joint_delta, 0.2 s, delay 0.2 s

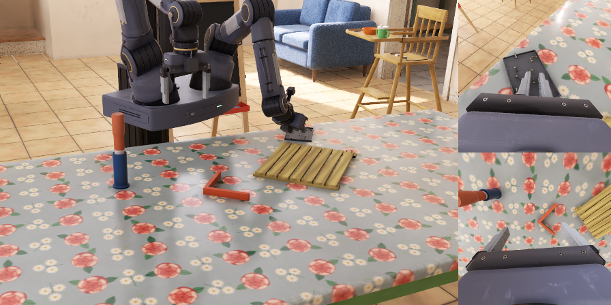R joints 16 15 2 93 -21 69 13, 433 -372 1022, 0 0 -100, 34 94 0, 110. L joints -33 75 -21 92 -49 68 -23, 439 203 792, -6 82 -56, 100 7 0, 16. Torso joints 508. Base. Camera 1514 -1470 1446, -60 72 -36, 76 65 2

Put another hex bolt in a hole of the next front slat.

R500500500500500500500501 L505507501495502494506507 B500500500
